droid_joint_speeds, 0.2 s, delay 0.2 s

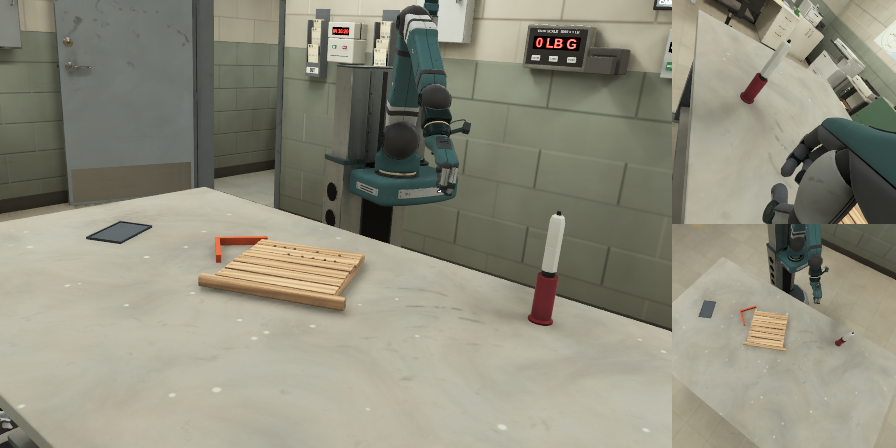R joints 27 2 125 16 1, 485 -194 177, 0 1 -100, 89 -46 -1, 4, tips 18 33 107, 18 61 108, 7 43 74. Torso joints 508. Base. Camera 1477 -1128 501, -80 52 -29, 53 85 6

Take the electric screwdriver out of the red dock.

[0.07, 0.01, -0.02, 0.02, 0.00, 0.96, 0.000, 0.000, 0.000, 0.000, 0.000, 0.000, 0.000, 0.000, 0.000, 0.000, 0.000, 0.000, 0.41]
